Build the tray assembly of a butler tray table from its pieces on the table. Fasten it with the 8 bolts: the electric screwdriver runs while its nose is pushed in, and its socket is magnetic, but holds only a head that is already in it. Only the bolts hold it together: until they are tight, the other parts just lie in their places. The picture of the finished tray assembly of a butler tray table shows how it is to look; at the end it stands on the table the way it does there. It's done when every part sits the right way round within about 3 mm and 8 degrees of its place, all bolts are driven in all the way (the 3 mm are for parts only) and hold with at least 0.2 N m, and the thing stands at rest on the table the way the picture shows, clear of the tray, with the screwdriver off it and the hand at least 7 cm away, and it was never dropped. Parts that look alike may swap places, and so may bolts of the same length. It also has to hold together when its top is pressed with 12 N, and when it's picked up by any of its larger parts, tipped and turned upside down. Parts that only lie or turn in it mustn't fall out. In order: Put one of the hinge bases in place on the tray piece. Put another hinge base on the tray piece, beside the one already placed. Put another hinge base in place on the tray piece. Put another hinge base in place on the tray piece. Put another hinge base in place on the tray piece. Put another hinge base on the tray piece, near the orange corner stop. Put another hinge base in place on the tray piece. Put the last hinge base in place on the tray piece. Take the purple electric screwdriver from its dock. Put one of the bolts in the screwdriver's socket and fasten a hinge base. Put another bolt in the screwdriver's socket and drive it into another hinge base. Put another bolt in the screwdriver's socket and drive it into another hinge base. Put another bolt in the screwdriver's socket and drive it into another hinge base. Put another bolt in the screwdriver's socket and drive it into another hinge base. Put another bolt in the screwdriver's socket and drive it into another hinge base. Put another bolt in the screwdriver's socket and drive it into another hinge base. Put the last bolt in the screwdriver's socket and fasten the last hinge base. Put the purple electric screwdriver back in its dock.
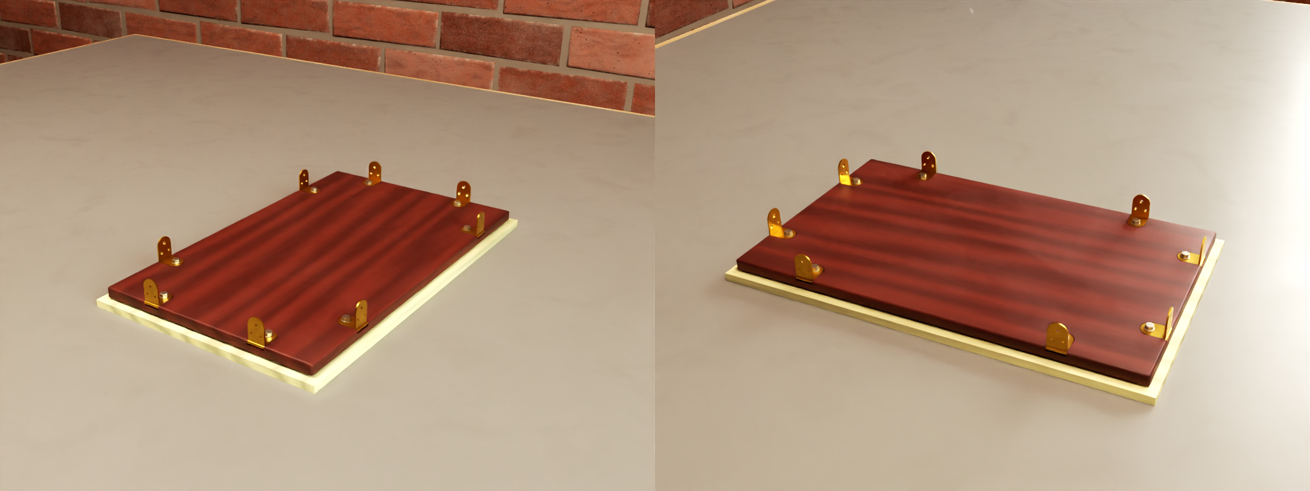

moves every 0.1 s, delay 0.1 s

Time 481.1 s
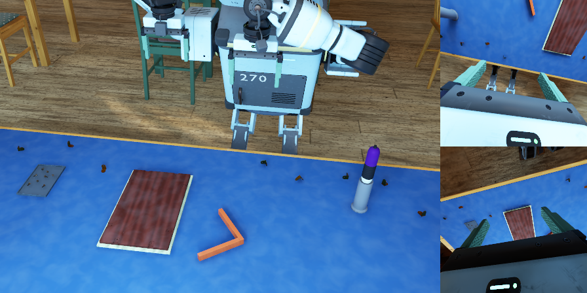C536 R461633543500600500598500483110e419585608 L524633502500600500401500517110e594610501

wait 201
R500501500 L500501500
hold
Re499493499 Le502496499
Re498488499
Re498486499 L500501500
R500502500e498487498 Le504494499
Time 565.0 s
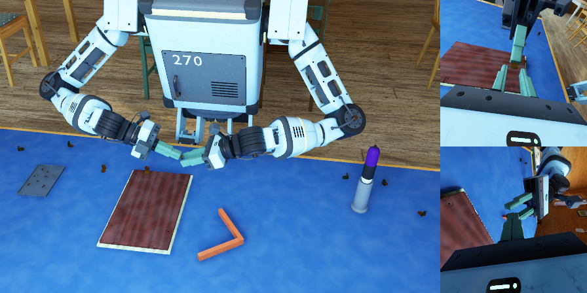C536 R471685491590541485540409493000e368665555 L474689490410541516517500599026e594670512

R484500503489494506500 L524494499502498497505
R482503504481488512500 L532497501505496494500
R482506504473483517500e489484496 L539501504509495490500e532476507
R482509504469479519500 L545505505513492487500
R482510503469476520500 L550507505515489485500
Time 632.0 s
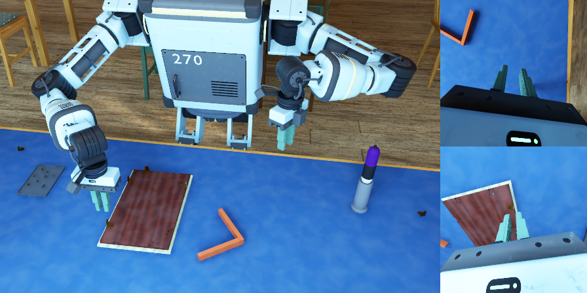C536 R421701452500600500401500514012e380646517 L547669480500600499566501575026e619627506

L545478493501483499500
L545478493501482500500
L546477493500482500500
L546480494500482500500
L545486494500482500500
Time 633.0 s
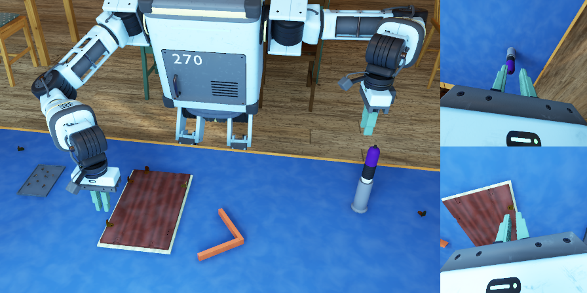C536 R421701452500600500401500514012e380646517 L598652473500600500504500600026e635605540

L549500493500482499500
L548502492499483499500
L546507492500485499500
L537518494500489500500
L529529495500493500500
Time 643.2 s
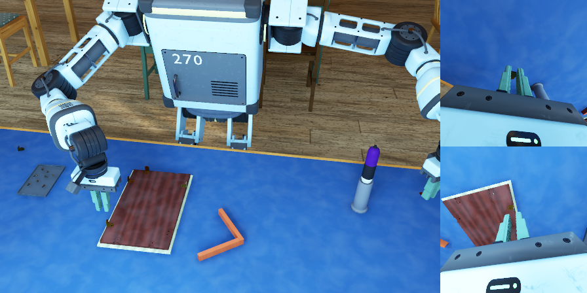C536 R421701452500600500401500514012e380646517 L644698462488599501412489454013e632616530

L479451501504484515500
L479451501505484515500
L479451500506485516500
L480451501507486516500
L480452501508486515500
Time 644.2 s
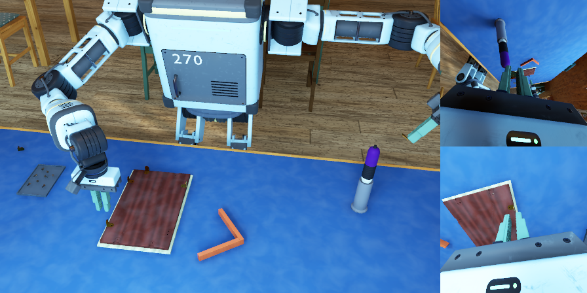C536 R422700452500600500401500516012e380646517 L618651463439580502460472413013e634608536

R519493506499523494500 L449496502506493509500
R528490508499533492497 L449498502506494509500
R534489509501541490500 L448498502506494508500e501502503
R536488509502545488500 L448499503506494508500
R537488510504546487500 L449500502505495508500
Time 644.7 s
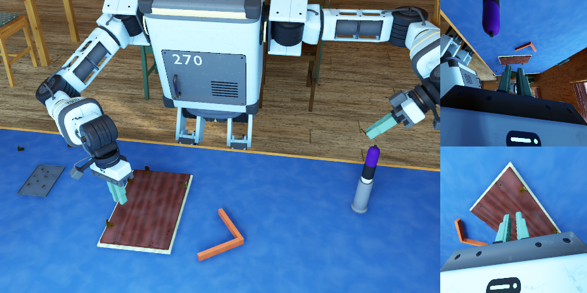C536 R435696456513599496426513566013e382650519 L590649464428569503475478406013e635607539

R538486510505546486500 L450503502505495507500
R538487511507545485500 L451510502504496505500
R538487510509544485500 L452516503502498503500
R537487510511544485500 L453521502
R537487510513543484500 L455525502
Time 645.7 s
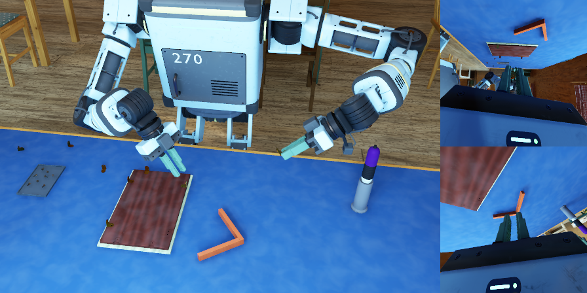C536 R475681467550585481571473565013e401671526 L539668466421562503482482403013e630617525

R535487510520536481500 L456525500
R533492509519531483500 L456525501
R530498506516525486500 L457525501e480519473
R525504501511516490500 L461522500500499500500
R519508498506508495500 L466519501
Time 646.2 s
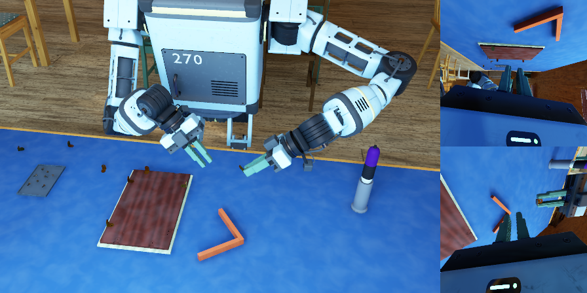C536 R493677471563574477577437505013e420681533 L515682467421562503483482403013e621630510

R512507497502503498500 L476514502
R506506498 L486509501
R502503500 L495504500
hold
hold
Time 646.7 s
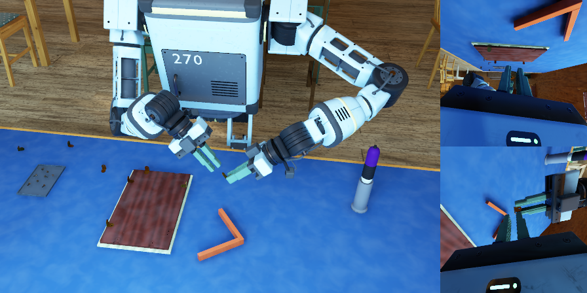C536 R498680470564573476575434499013e425683535 L506687467421562503483483403013e614635504

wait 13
R501500500
R503502499
R505504498499501499500
R507507498498501499500
R508509497497501500500
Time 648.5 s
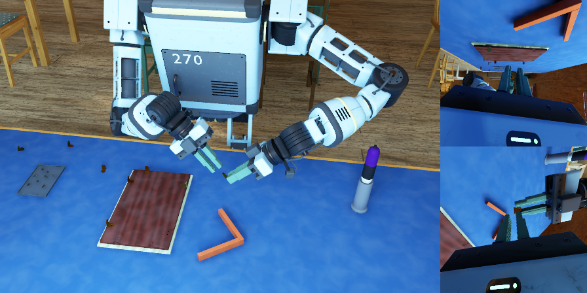C536 R499681469564573475575434499013e425683535 L506687467421562502483483403013e614635504

R509508497
R508507497
R506506498500500499500
R503504499
hold
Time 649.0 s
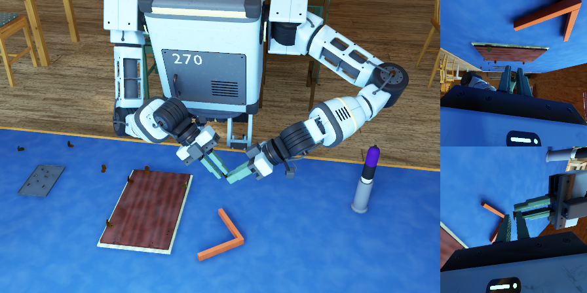C536 R503685468564572473575434501013e427684536 L506687467421562502483483403013e614635504

hold
R500500500500500500487
hold
hold
hold
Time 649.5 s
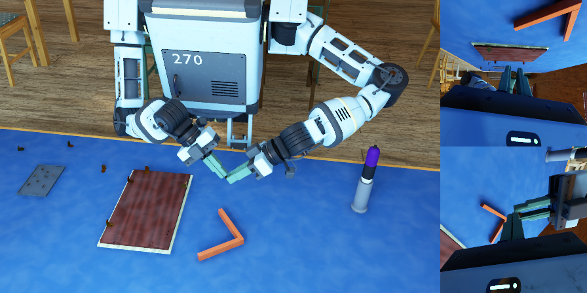C536 R503685468564572473574433501000e427684536 L506687467421562502483482403013e614635504

hold
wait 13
L500499501500501500515
L500499501500501500513
L500500500
hold
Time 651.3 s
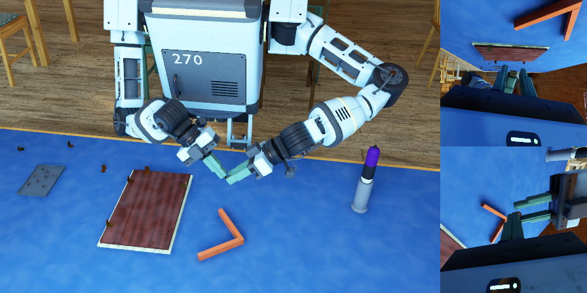C536 R503685468564572473574433500000e427684537 L506687467421562503483482403026e614635504

R500499500 L501500500
R498497501 L503497500
R493495501499499501500 L507494500
R484496498497495505500 L512492500499500498500
R474499493495490509500 L516493500498502496500
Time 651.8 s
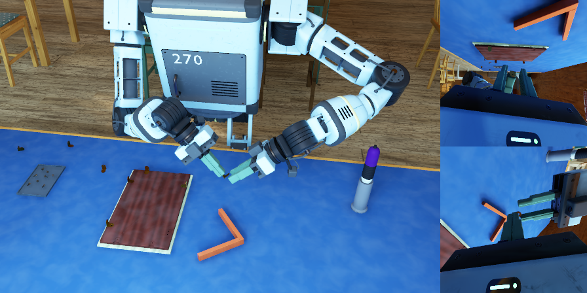C536 R501684468564572473575434502000e426684536 L508685467422562503483482403026e615634505

R464505486493485514500 L518495500495505492500
R458511481491480517500 L518499501492508487500
R454514478490477519500 L518503501490511482500
R453516478491475520500 L517507502489513479500
R452515477493474520500 L517507501489514477500
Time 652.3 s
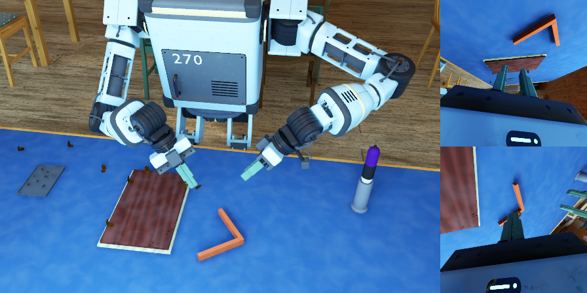C536 R480689459548585480584461538000e412676527 L518685467438578503465475410026e618629505

R452515477494473519500 L517507501491515477500e489491483
R451515477495472518500 L517506500492516477500
R451516477496471518500 L516506501493517477500
R451515476498471517500 L516506501495517478500
R452516476500471517500 L516507501497515479500
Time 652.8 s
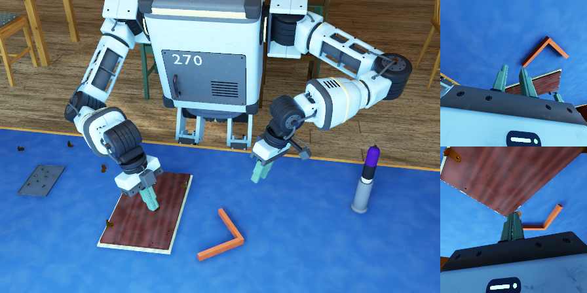C536 R453697447524597490560493580000e400662516 L527688468477597501431484429026e612625497

R455515478501472515500 L513507501498512483500
R459514480501473514500 L509508501498510488500
R468514484501479511500 L505508501499506493500
R478513489501486507500 L502506500
R489510494501492504500
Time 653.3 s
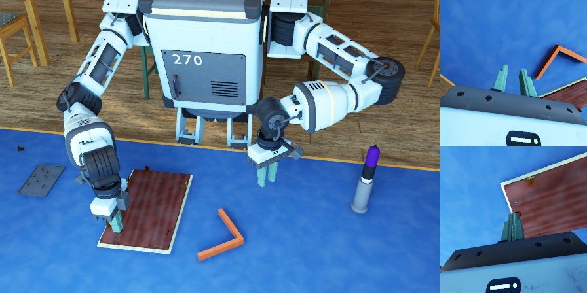C536 R432705436502600499519501598000e400651508 L532692468500600500418500443026e605625491

R496507498
hold
R500501500
hold
hold
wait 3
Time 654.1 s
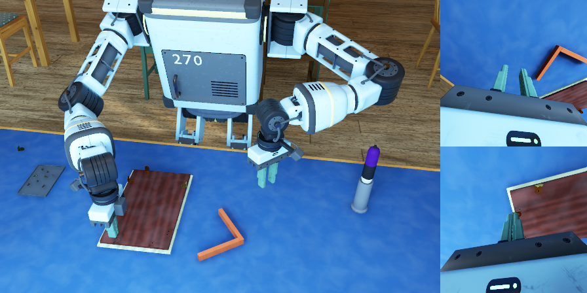C536 R430708435500600500515500599000e401650507 L532693468500600500418500443026e605626491

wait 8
R500502500
R500504500
R501506500
R501505500
R501505500
R500505500
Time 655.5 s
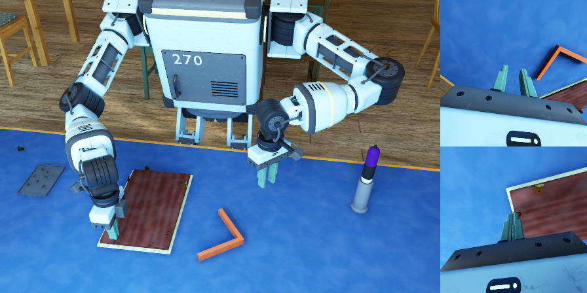C536 R430710435500600500515500599000e402651507 L532693468500600500418500443026e605626491

R500505500
R500505500
R501505500
R501505499
R501505499
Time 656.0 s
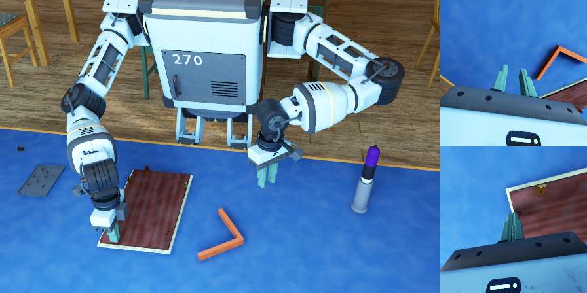C536 R431713435500600500514500599000e403652507 L532693468500600500418500443026e605626491

R500505499
R500505500
R500500500
hold
hold
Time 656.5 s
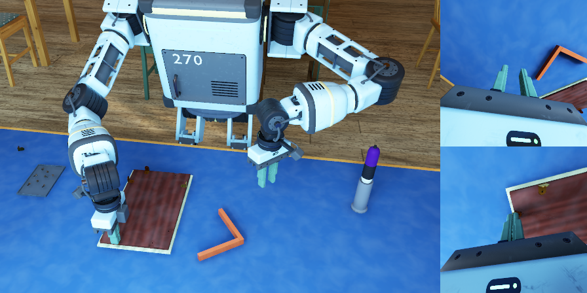C536 R431714435500600500514500599000e404652507 L532693468500600500418500443026e605626491

hold
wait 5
R499501500
R498501500
R498502500
R497502500
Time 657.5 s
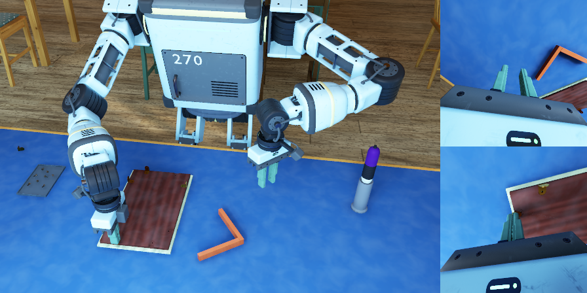C536 R431714435500600500515500599000e404652507 L532693468500600500418500443026e605626491

R497501501
R497501501
R498501500
hold
R499501500
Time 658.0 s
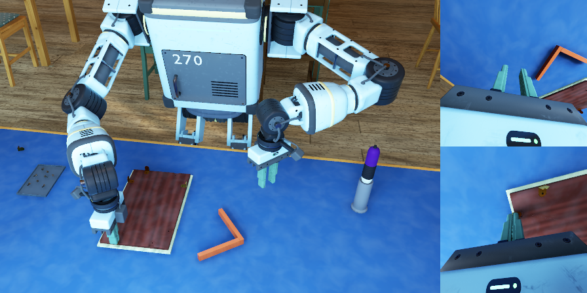C536 R430714435500600500515500599000e403652507 L532693468500600500418500443026e605626491

R500501501
R501501502
R502501503
R502501503
R501501503
R500501501500499500500
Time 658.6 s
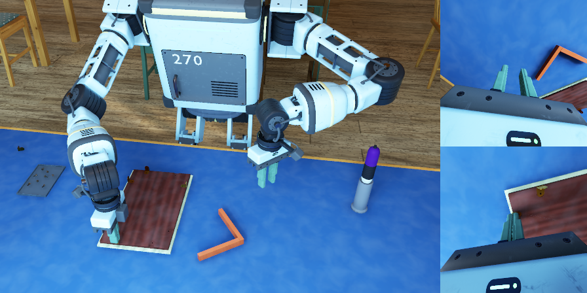C536 R430714436500600499515501599000e403652508 L532693468500600500418500443026e605626491

hold
hold
hold
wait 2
Re511512504
hold
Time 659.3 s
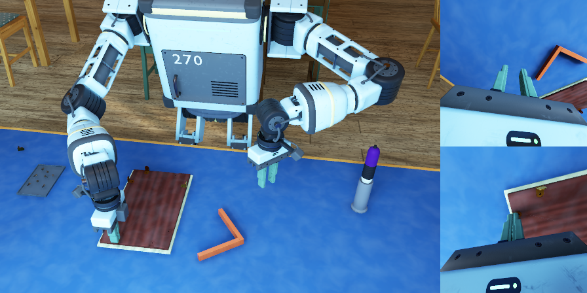C536 R430714436500600499514501599000e402653508 L532693468500600500418500443026e605626491

hold
hold
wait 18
R500501500500500500514
R500501500500500500512
hold
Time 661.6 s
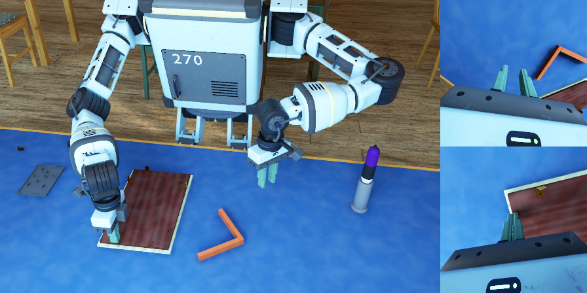C536 R430714436500600500514500599001e405655509 L532693468500600500418500443026e605626491

hold
hold
R500497500
R500494500
R500490499
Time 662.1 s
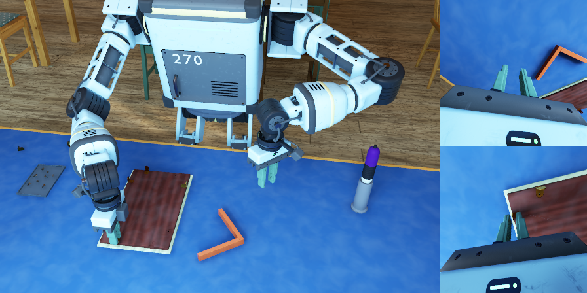C536 R430714436500600500514500599012e405656509 L532693468500600500418500443026e605626491

R500486499
R500486500
R500488501
R500492500
hold
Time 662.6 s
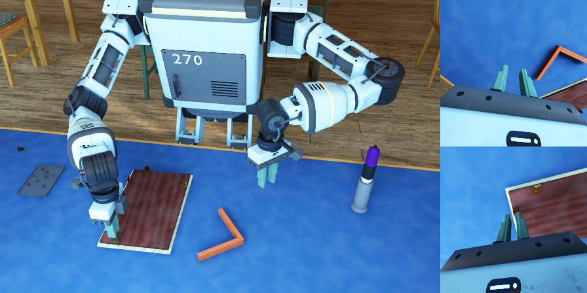C536 R430707436500600499514501599012e403654509 L532693468500600500418500443026e605626491

hold
hold
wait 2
B499498492
B496493477
B493487459
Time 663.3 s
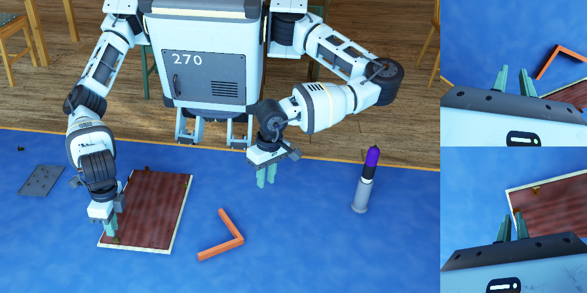C536 R428707437500600500515500599012e403654509 L530693468500600500417500444026e604626491

B491483446
B490482439
B490483441
B491485450
B494490465
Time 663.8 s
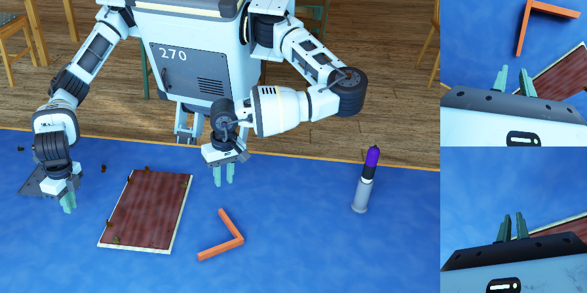C536 R393707460500600500535501594012e384654534 L500693469500600500407500462026e579626477

B497495483
hold
hold
hold
hold
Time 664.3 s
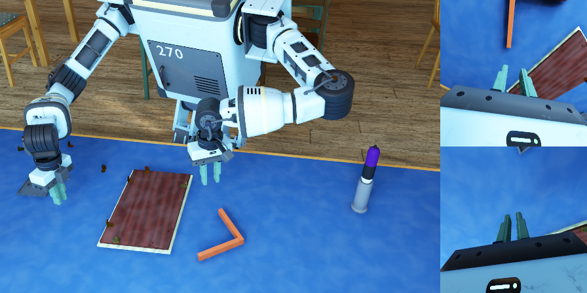C536 R387707466500600500539500592012e379654544 L493693470500600500406500466026e570626474

hold
hold
hold
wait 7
R500497500
R500493501500499500500
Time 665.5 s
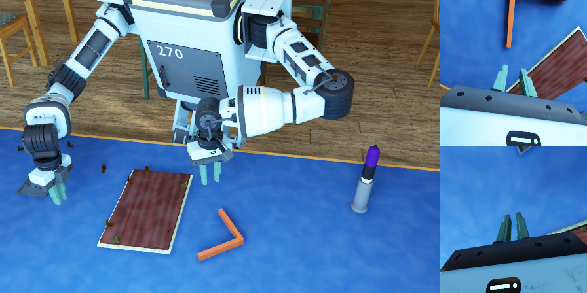C536 R386707467500600500539500592012e379654544 L493693470500600500406500466026e570626474

R502490505500495500500
R504489511500489500514
R507493521500478500500
R508498530500467500500
R511503538501458500500
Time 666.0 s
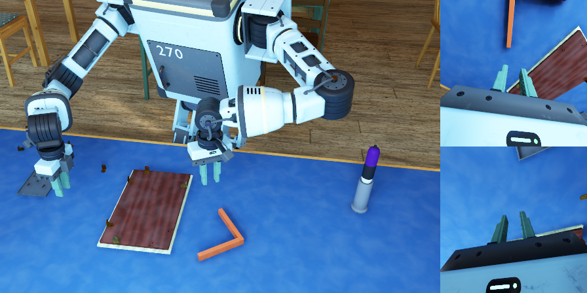C536 R389702473500600499516501599026e375654548 L493693470500600500406500466026e570626474

R513505542501453500500
R514506544501452500500
R514506545501451499500
R514507546501450499500
R513508546500451500500
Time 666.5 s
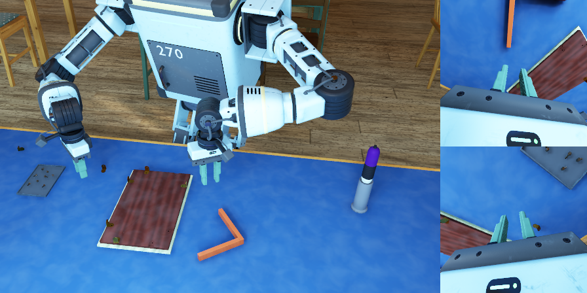C536 R396705496500600500434500575026e363657564 L493693470500600500406500466026e570626474

R513506545500452500500
R512506542501454499500
R510507535501462499500
R507509527501472500500
R504508516500483500500
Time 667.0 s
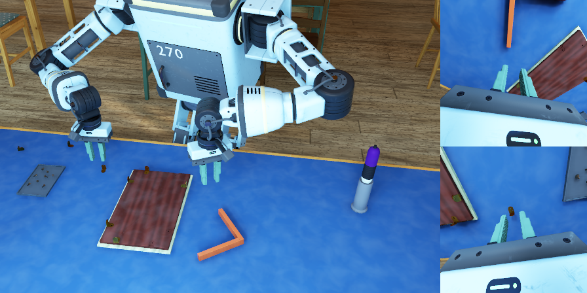C536 R402708518500600499400500504026e355655578 L493693471500600500406500466026e570626474

R502507507500492500500
hold
hold
hold
R500500500
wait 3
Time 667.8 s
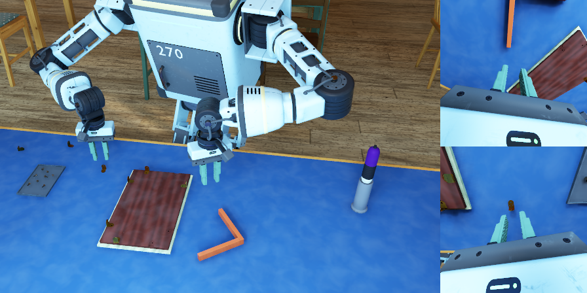C536 R403711521500600500400500493026e354655581 L493693470500600500406500466026e570626474

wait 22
R500502500500501500500
R501505500500504500500
R502509500500506500500
R503513499500507500500
R503516500500505499500
R502515500500503499500
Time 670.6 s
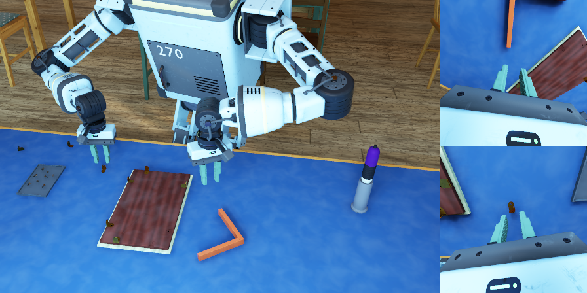C536 R403714521500600500400500501026e355657581 L493693470500600500406500466026e570626474

R500511500
R500507499
hold
hold
R499500500500500501474
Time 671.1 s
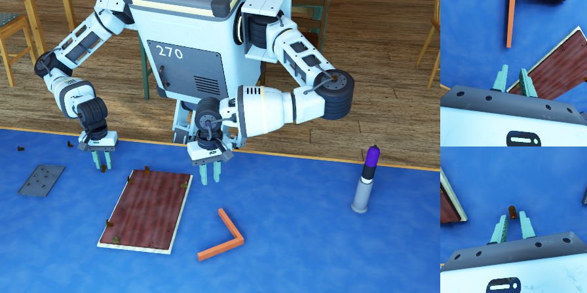C536 R404719521501600500400501504026e356659581 L493693470500600500406500466026e570626474

hold
R500500500500500500500
hold
hold
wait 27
R500497500
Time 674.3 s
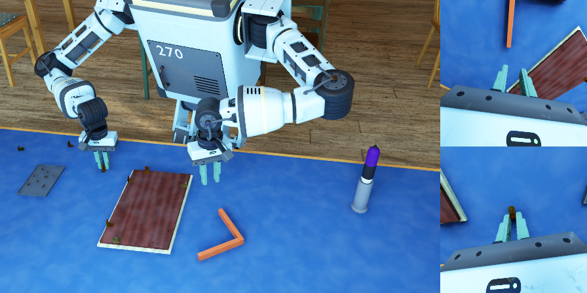C536 R404720521500600500400500504013e356659581 L493693470500600500406500466026e570626474

R500493501
R503487499499499499500
R506481497499497498500
R514478490497492496500 L499499500500501501500
R524479482494487493500 L498497500501504503487
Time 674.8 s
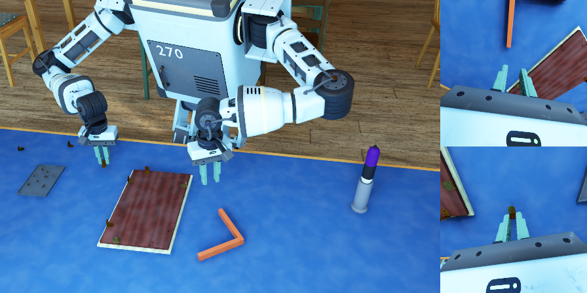C536 R406713520502600498400502500013e355657581 L493693471500600500406500467026e570626474

R534483476491482490500 L496494500501508507500
R541485472489479488500 L494490501501513512500
R544485470487477488500 L491487502501518516500
R545485470485477489500 L490485502501521520500
R544485469484478490500 L489483501499523522500
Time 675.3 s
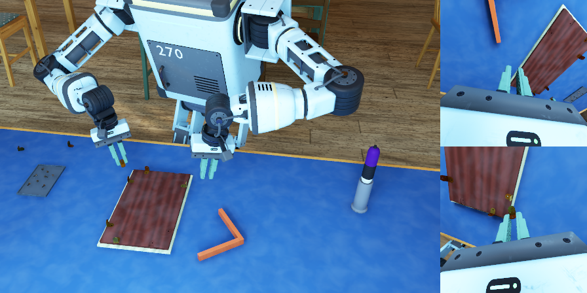C536 R426704506524596484409517462013e359658572 L490688471480598504403481489013e576624477

R544485470483479491500 L489482501497523522500
R540487473483480492500 L490483501496521521500
R536488476483482493500e502486479 L491484501495518520500
R535488477483484493500e491458468 L492486501495516518500
R535487476482485493500e492440459 L491490502495514516500
